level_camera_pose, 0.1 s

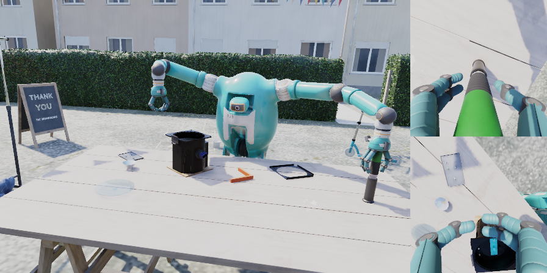R -255 292 1615, 1 100 1, 79 -1 62, 10, tips 0 -14 129, 12 13 131, -12 13 130. L 746 434 1155, -1 100 2, 99 1 14, 56, tips 0 37 146, 12 -36 146, -12 -35 146. Base. Camera 587, 1 26 97, 100 -3 0
R436573654501600501579499562010t500500500i500500500m500500500 L687609539499600502599501514056t500500500i500500500m500500500 B500500500

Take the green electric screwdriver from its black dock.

L687610539499600502599501514056
